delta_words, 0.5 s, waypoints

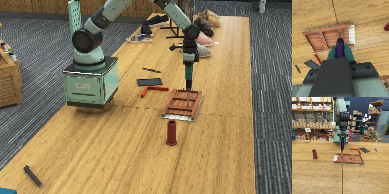R 201 696 1720, 0 100 0, -25 0 -97, 27. Camera 901, -1 43 90, 100 1 0

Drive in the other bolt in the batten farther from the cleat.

R down 10 tipaway 0 close 27
